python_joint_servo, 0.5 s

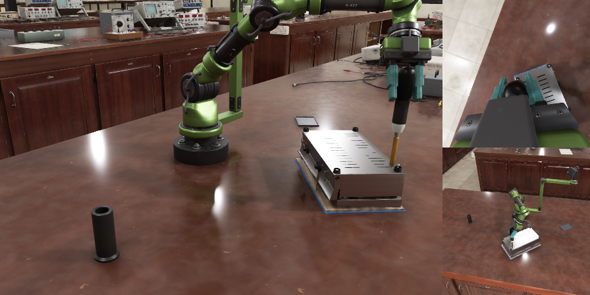R joints 9 43 46 57 -95 109 54, 559 28 269, 26 -44 -86, -87 -50 0, 39. Camera 789 -906 479, -58 74 -35, 79 62 0
arm.servo_j([0.151, 0.743, 0.808, 1.001, -1.655, 1.897, 0.946])
arm.gripper.move(0.039)

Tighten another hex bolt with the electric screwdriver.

arm.servo_j([0.149, 0.749, 0.804, 0.995, -1.656, 1.894, 0.945])
arm.gripper.move(0.029)
